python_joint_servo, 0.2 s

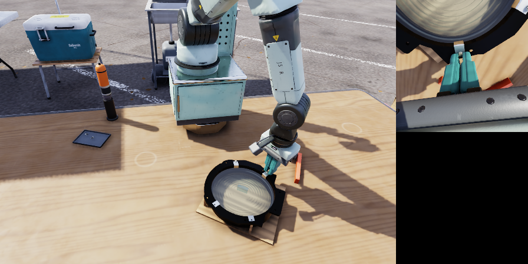R joints -6 51 19 116 -32 22 -70, 367 130 68, -10 3 -100, -87 -48 7, 6. Camera 814 -186 591, -77 16 -62, 18 98 2
arm.servo_j([-0.107, 0.885, 0.333, 2.032, -0.556, 0.391, -1.215])
arm.gripper.move(0.006)

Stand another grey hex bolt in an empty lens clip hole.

arm.servo_j([-0.180, 0.884, 0.286, 2.023, -0.597, 0.416, -1.204])
arm.gripper.move(0.000)
